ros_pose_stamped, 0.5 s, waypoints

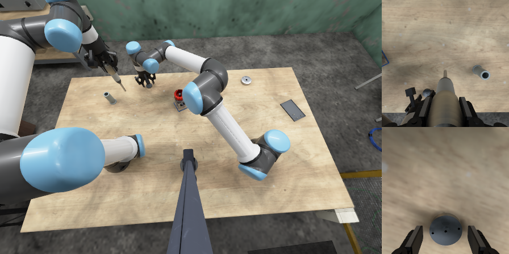R 591 260 33, -1 0 -100, -37 93 0, 60. L 438 352 333, 1 0 -100, 0 100 0, 37. Camera -103 -4 839, 38 -2 -92, -6 -100 0
right_pose: {position: {x: 0.5906, y: 0.2603, z: 0.0331}, orientation: {x: 0.187, y: -0.982, z: 0.001, w: 0.006}}
right_gripper: {position: 0.0601}
left_pose: {position: {x: 0.4382, y: 0.3520, z: 0.3326}, orientation: {x: 0.002, y: 1.000, z: 0.001, w: 0.003}}
left_gripper: {position: 0.0373}

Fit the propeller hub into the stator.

right_pose: {position: {x: 0.5907, y: 0.2603, z: 0.0305}, orientation: {x: 0.187, y: -0.982, z: 0.000, w: 0.005}}
left_pose: {position: {x: 0.4383, y: 0.3520, z: 0.3337}, orientation: {x: 0.002, y: 1.000, z: 0.001, w: 0.002}}
left_gripper: {position: 0.0278}
